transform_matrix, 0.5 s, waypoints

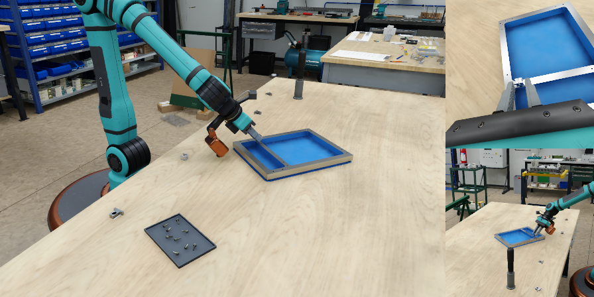R 578 -2 49, 50 45 -74, 67 -74 0, 22. Base. Camera 812 -1023 518, -29 85 -44, 94 33 0
matrix: 0.545 0.671 0.502 0.578 0.496 -0.741 0.453 -0.002 0.676 0.002 -0.737 0.049; gripper: 0.022
base: 0.000 0.000 0.000

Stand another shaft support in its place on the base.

matrix: 0.546 0.671 0.502 0.577 0.496 -0.742 0.452 -0.002 0.676 0.002 -0.737 0.058
